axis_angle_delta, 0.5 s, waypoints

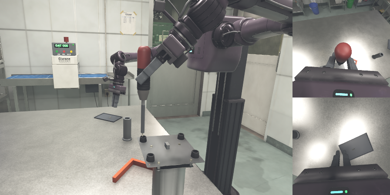R 558 -140 100, 19 13 -97, 48 -88 -2, 9. L 561 508 369, 63 -25 -73, -36 -93 0, 33. Base. Camera 687 989 447, -27 -93 -25, -96 27 3

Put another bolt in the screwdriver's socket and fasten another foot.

right position: 1.7 -3.2 -2.2; rotation: -0.02 0.15 -0.99 34.6; gripper: 1.0
left position: 0.0 0.0 0.2; rotation: 0.02 -0.22 -0.97 0.8; gripper: 0.0
base: 0.0 -0.1 0.0
